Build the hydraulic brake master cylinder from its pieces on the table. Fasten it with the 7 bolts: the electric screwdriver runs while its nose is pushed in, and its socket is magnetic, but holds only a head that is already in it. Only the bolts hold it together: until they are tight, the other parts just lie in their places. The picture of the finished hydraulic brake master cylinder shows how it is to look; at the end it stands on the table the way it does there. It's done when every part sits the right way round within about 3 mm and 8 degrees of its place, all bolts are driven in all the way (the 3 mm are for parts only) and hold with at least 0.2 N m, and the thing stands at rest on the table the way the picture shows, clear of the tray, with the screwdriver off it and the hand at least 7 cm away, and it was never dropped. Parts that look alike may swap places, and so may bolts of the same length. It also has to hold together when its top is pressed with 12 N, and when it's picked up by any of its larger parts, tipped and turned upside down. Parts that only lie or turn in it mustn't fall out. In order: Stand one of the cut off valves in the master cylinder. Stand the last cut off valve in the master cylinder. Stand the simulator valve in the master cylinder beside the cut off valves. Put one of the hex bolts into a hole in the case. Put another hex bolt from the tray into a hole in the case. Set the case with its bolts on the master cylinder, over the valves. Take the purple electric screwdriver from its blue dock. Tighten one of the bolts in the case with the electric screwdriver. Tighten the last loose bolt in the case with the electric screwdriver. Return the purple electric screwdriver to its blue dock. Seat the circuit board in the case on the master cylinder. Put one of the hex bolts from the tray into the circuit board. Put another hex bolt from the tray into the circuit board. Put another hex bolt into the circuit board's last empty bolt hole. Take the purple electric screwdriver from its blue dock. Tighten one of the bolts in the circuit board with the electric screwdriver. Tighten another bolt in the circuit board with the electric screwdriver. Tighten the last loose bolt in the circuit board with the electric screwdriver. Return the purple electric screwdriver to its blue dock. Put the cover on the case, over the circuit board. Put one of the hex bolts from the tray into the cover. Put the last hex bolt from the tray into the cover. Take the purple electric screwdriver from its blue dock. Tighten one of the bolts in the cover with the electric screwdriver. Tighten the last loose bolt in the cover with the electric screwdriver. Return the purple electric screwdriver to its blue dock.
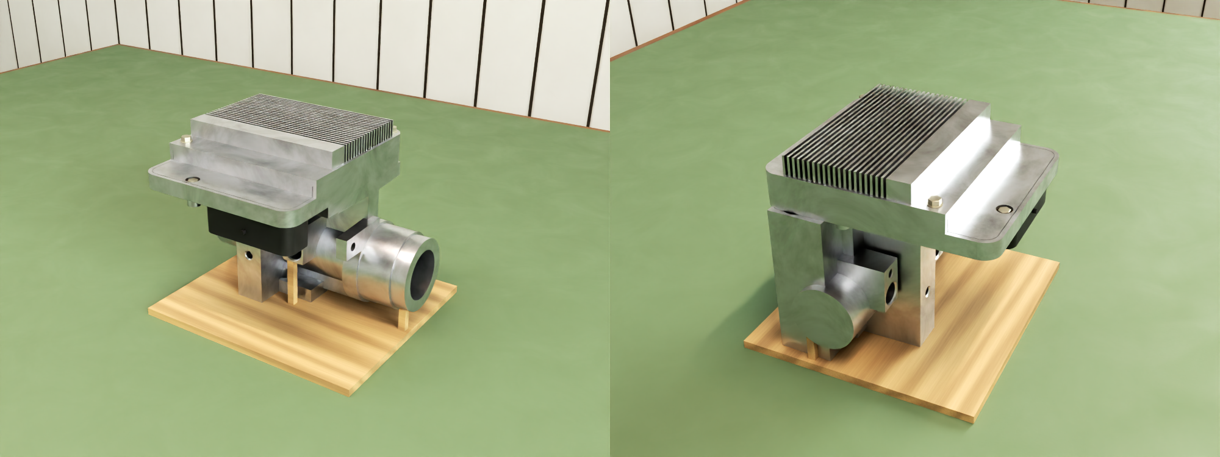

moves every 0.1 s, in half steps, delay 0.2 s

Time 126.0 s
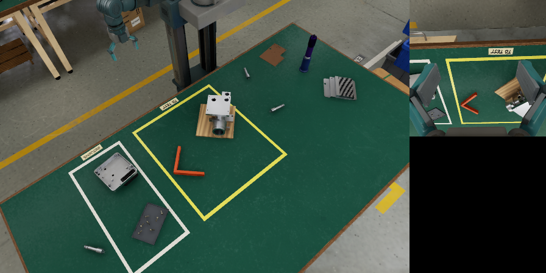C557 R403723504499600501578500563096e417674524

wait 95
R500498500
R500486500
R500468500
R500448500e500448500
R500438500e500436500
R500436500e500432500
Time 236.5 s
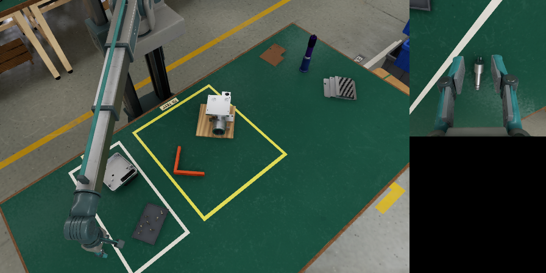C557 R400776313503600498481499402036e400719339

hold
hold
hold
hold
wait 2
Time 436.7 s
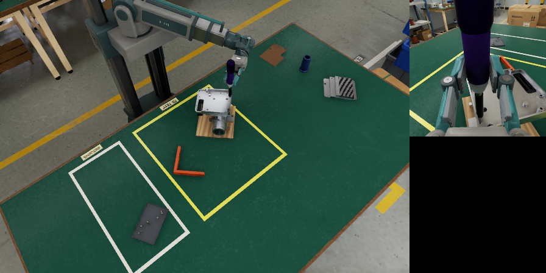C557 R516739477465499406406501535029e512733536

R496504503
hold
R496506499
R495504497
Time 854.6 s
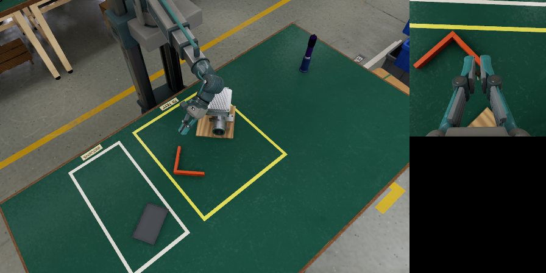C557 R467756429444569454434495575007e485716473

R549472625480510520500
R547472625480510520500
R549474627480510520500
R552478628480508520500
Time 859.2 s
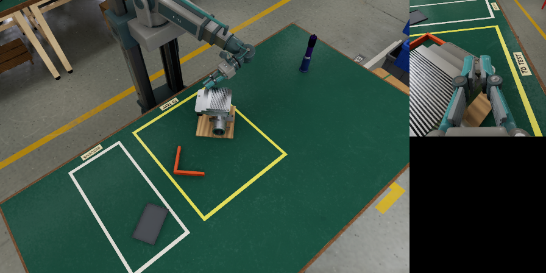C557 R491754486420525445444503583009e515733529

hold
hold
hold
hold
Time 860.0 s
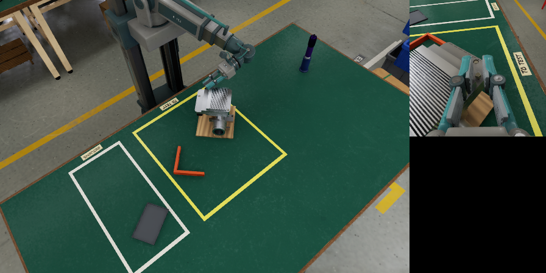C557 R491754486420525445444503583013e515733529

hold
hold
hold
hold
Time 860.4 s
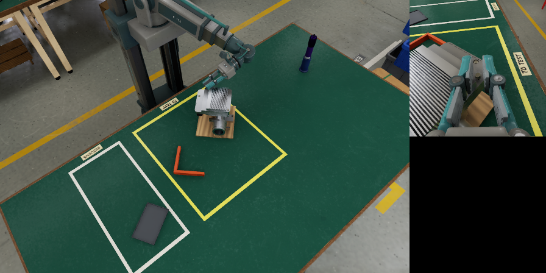C557 R491754486420525445444503583013e515733529

hold
hold
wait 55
R498490500
R498480500
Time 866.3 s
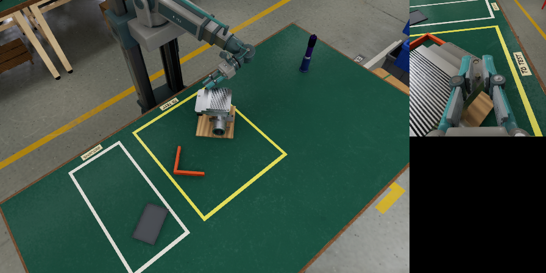C557 R491754486420525445444503583013e515733529

R510468508500498502500
R529464521498492502500
R558474537496484503500
R584488553494478503500
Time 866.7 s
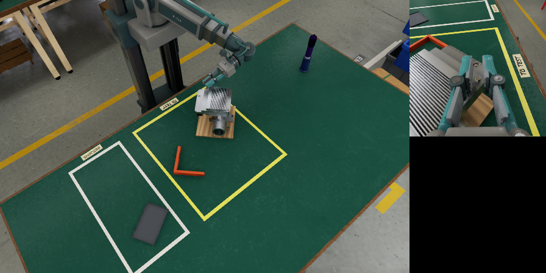C557 R491752486420525445444503583013e515731529

R600504564494474503500
R610512570493472504500
R613518576493470504500
R613520578493470504540
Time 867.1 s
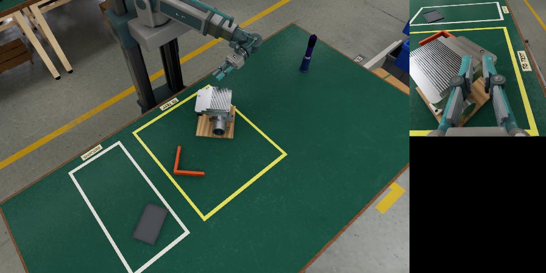C557 R505749495427522435434504575013e522730539

R613522576494470503540
R612524574494470503540
R612522572494470503540
R610520570494470503538
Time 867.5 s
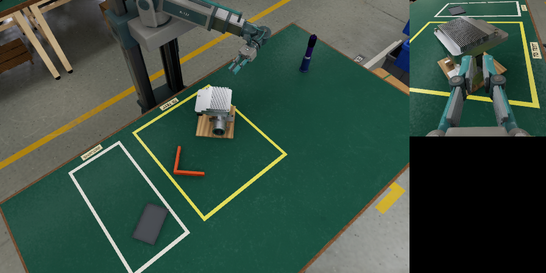C557 R523752507439518423422505563017e533735554

R610518570494470501500
R610518570494470501500
R613518569493470504500
R615518569493470504500
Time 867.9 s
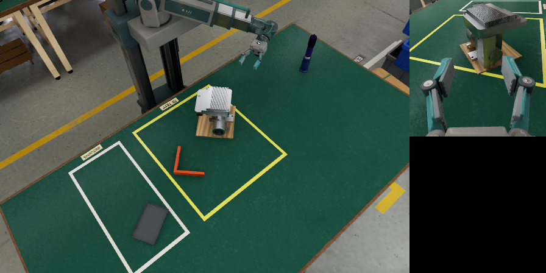C557 R539755517450515414414505551063e543739568

R615520569493470504500
R612520572494470503500
R610520572494470503500
R610516574494470503500
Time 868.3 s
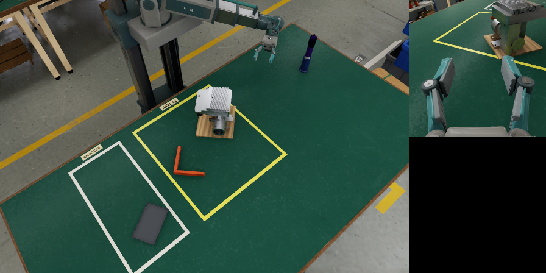C557 R559758530467510406406506533062e553744581

R610518572494470503500
R610518572493470504500
R610518572493470504500
R608514571493470504500
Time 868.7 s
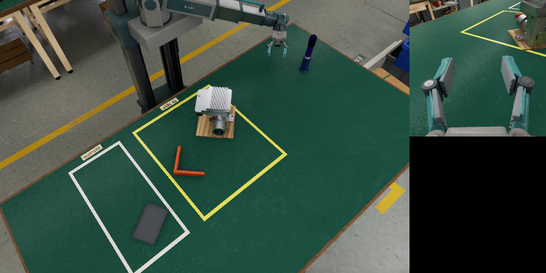C557 R577761542483506402402505517062e562749593

R610516572494470503500
R610518574494470503500
R608520573494472503500
R599522568494472503500
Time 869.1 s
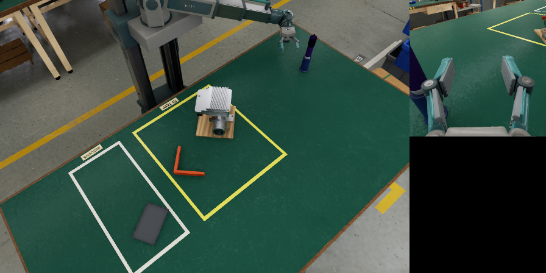C557 R595764553499502400400503501062e571754604

R580518556494478501500
R559514541496484501500
R536508526498490500500
hold
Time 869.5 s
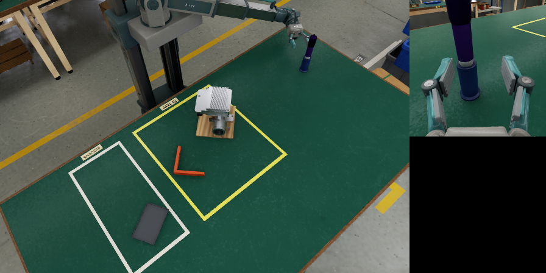C557 R610767564513499401401501487062e579759613

hold
R502500500
hold
hold
hold
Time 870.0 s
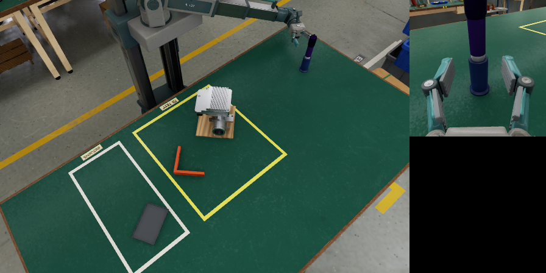C557 R614768566516499401401501484062e581760616

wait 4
R500500500500500500494
R502502491
R504504479500500500490
R508504458
R510504439500500500488
R512504428
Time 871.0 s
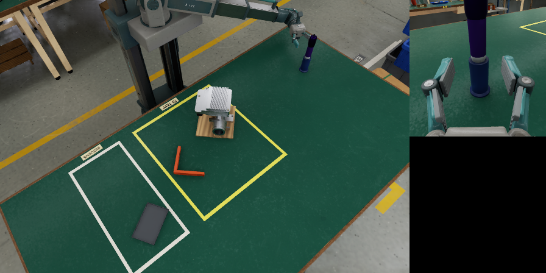C557 R614768565516499401401501484062e581760615

R513504430500500500493
R510502439
R508502449
R505500464
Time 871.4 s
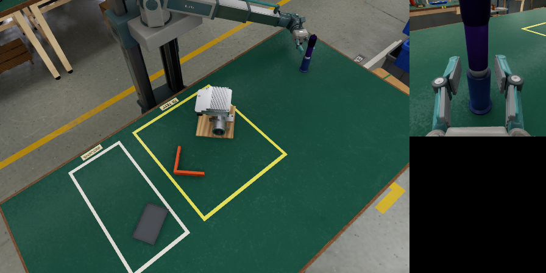C557 R616769553516499401401501484046e583761606

hold
hold
R500500498500500500460
R500500500500500500460
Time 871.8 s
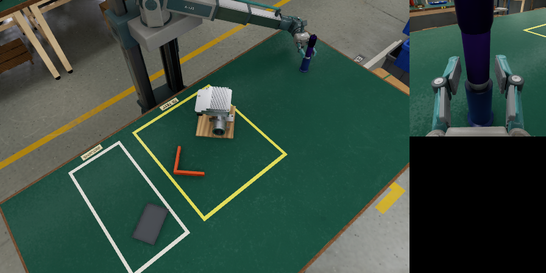C557 R617769547516499401401501484046e584761600

R500500500500500500460
R500500500500500500467
hold
hold
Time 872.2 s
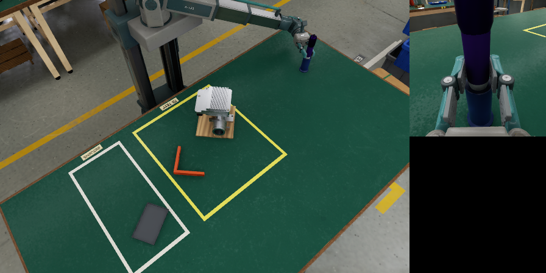C557 R617769547516499401401501484029e584761600

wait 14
R500490500
R502476500
R502450500
R504424499
R502408500
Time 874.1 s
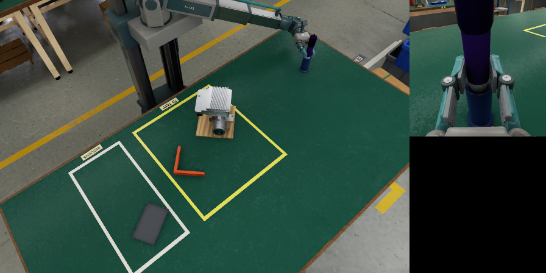C557 R617768547516499401401501484028e584760600

R502402498
R489406494498502500500
R473414485498506500500
R441434471498514500500
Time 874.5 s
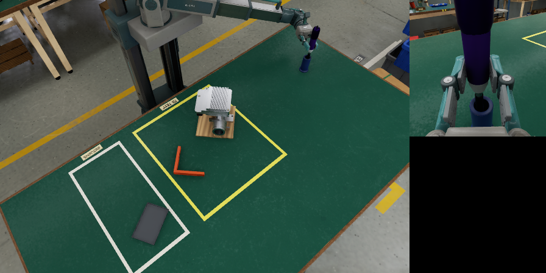C557 R617755547516499401401501484028e584749600

R410452455500522500500
R385470441500526500500
R373478435500528500500
R371478436500530500500
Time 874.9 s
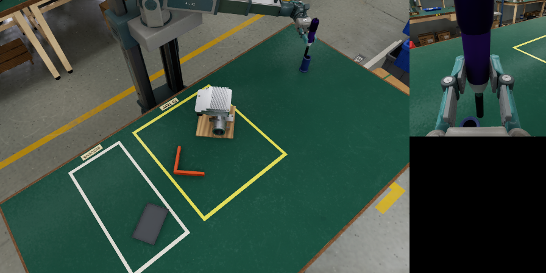C557 R610743543510499401401501490028e580738597

R374478437500532500500
R376478439498532500500
R377480436498532500500
R380482438500530500500
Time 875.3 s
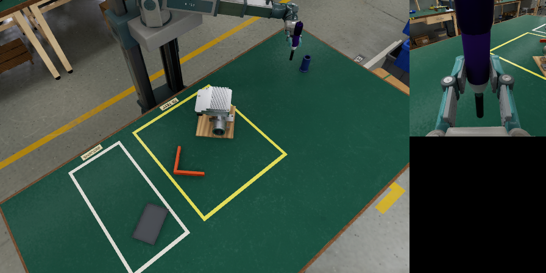C557 R590740533494499400400501506028e568735588

R380482438500530500500
R378482440500530500500
R376482441500530500500
R376480441500530500500
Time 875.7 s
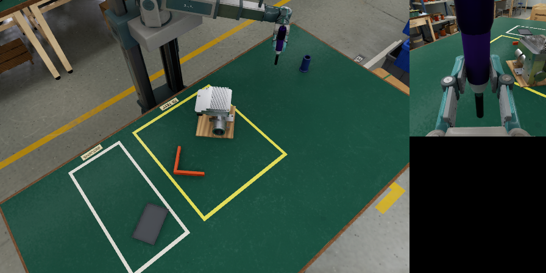C557 R570737523477499403403501523028e558732578

R376478439500530500500
R379478434500530500500
R381478432500530500500
R379480432498530500500
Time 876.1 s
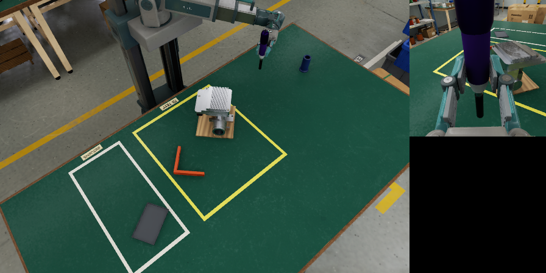C557 R550734513461499408408501539028e547729568

R377480434498530500500
R374480437500530500500
R372480439500530500500
R372480439500530500500
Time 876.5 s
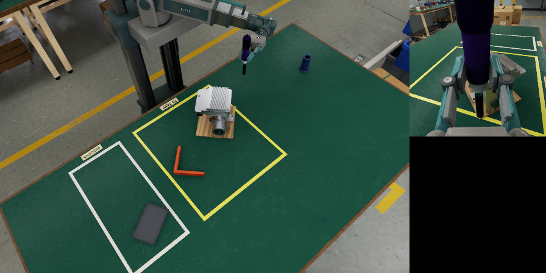C557 R533731503448499414414501552028e536726555

R376482439500530500500
R385494441500530500500
R394508445500528500500
R416518457500522502500
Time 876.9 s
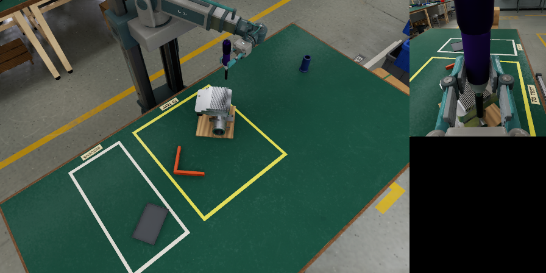C557 R512728493435499424424501565028e524724543

R441520471500514502500
R468516484500508500500
hold
hold
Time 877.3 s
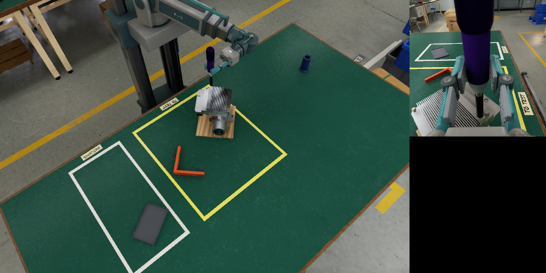C557 R495729485424499435435500576028e516725533

hold
hold
hold
hold
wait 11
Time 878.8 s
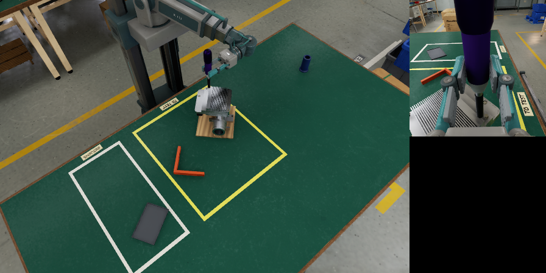C557 R493731484423499437437501577028e515726531

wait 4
R498498502
R496500503
R494500503
R494500503
R493500504
R491500504
R491502506
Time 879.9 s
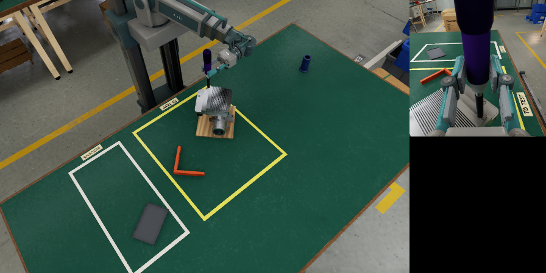C557 R492731484423499436436501577028e515726532

R491502506
R493506505
R494508503
R496510503
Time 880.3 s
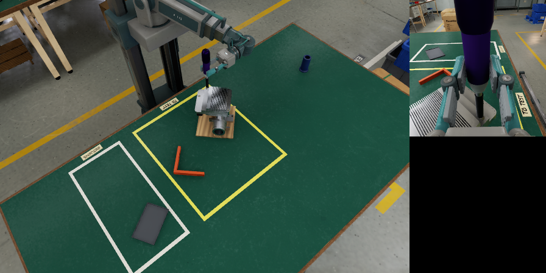C557 R491731485423499436436501577028e513726533

R498508500
R500506500
R500504500
R500504500
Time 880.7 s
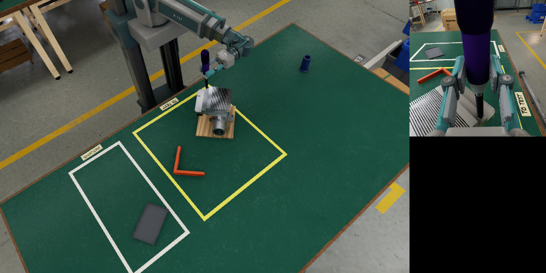C557 R490733485423499436436501577028e513728533

hold
R500502500
R500500500
hold
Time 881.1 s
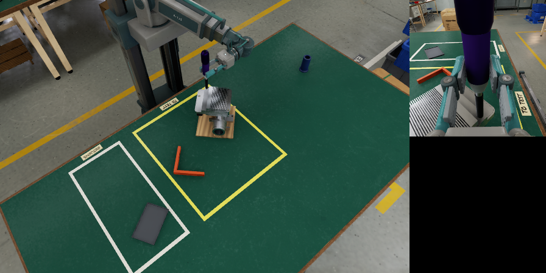C557 R490733485423499437437501577028e513728533

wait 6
R500502498
hold
R502504500
hold
R502504502
R500502502
hold
R498504500
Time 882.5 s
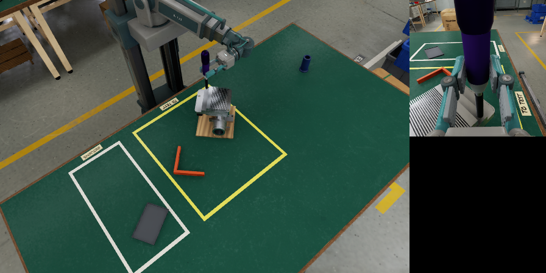C557 R490733485423499437437501577028e513728533

R498504498
hold
R499502496502500500500
R502504498
R502504500
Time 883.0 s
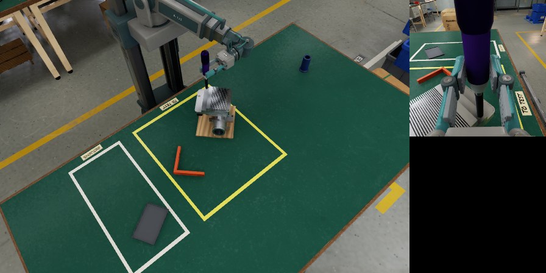C557 R490734485423499436436501577028e513728533

hold
hold
hold
hold
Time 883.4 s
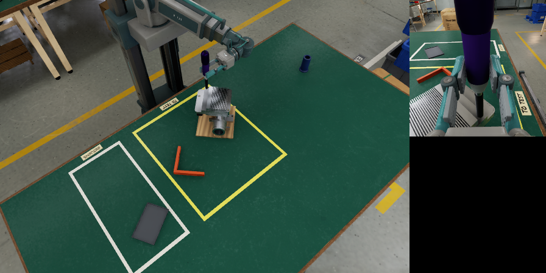C557 R490734485423499436436501577028e513729533

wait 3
R500502500
R500504500
R500506500
R500506500
R500506500
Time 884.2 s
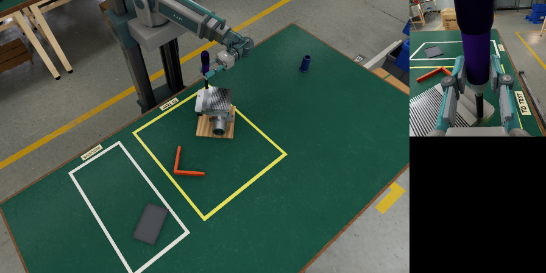C557 R490734485423499436436500577028e513729533

hold
R500506500
hold
hold
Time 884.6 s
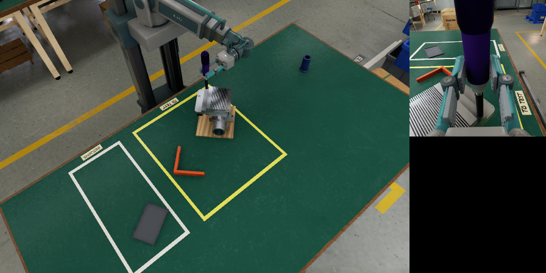C557 R490735485423499436436501577028e513729533

R500506500
hold
hold
hold
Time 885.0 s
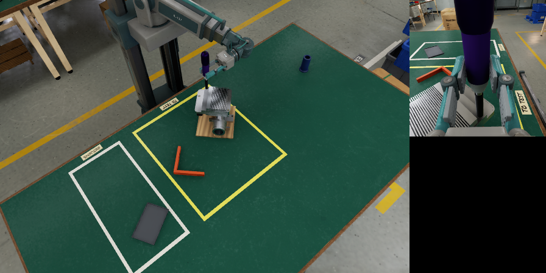C557 R490735485423499436436501577028e513729533

R500506498
hold
hold
R502506500
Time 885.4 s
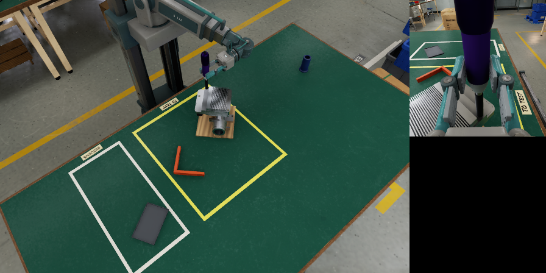C557 R490735485423499436436501577028e513730533

hold
R500506500
hold
R500506498
